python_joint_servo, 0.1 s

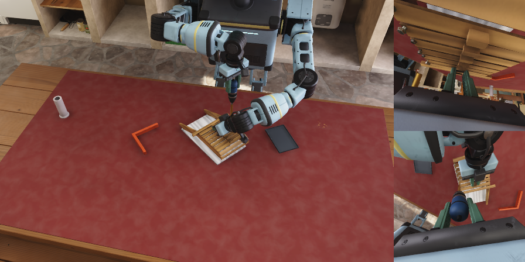R joints 138 9 -93 90 -70 91 -149, 458 23 289, 0 0 -100, 76 -65 0, 36. L joints 105 13 -90 63 -55 76 -88, 512 -30 102, -45 -55 -71, 77 -64 0, 17. Torso joints 397. Base. Camera 1561 153 1241, -65 -17 -74, -22 97 -3
right.servo_j([2.411, 0.158, -1.620, 1.566, -1.217, 1.582, -2.604])
right.gripper.move(0.036)
left.servo_j([1.832, 0.232, -1.566, 1.105, -0.961, 1.331, -1.537])
left.gripper.move(0.017)
torso.move(0.397)
base.move(0.000, 0.000, 0.000)

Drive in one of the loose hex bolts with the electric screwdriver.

right.servo_j([2.412, 0.158, -1.619, 1.565, -1.216, 1.583, -2.604])
right.gripper.move(0.026)
left.servo_j([1.830, 0.234, -1.568, 1.108, -0.964, 1.330, -1.536])
left.gripper.move(0.010)
